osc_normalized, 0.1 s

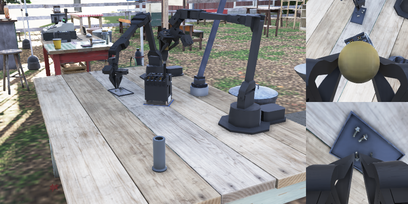R 404 -247 34, -2 -2 -100, -74 68 0, 10. L 250 83 273, 22 -46 -86, -92 -39 -3, 35. Camera 897 1484 525, -36 -88 -31, -92 39 -2

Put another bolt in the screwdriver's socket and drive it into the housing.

[0.000, 0.000, 0.000, 0.000, 0.000, 0.000, 0.71, 0.001, -0.001, -0.004, 0.004, 0.002, 0.000, 0.24]
